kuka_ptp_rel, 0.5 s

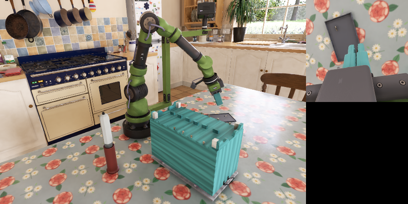R joints -13 13 47 124 -25 29 14, 223 346 128, 19 36 -91, 77 -63 -9, 6. Camera 718 -415 500, -75 53 -39, 59 80 -5

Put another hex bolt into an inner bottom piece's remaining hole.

PTP_REL {A1 12.13, A2 -11.28, A3 -3.87, A4 -2.49, A5 13.09, A6 23.05, A7 -7.44}
GRIP(0.5)
